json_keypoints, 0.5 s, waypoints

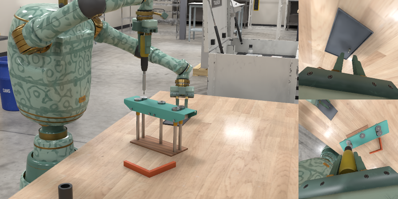R 438 -2 373, 0 0 -100, 82 -57 0, 34. L 522 273 47, 10 -39 -92, 96 27 0, 26. Base. Camera 1033 -1607 635, -32 91 -26, 94 34 1
{"right": {"points": [438.0, -2.9, 493.3, 415.7, 13.1, 373.4, 459.9, -17.9, 373.2]}, "left": {"points": [509.6, 319.7, 157.4, 544.1, 279.5, 47.4, 499.9, 267.3, 47.5]}, "base": [0.0, 0.0, 0.000]}

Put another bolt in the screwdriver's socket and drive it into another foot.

{"right": {"points": [436.9, -5.5, 486.0, 418.7, 7.7, 366.0, 454.7, -17.7, 365.9]}, "left": {"points": [509.5, 319.7, 157.5, 544.0, 279.4, 47.5, 499.8, 267.2, 47.6]}, "base": [-0.1, -0.1, 0.000]}
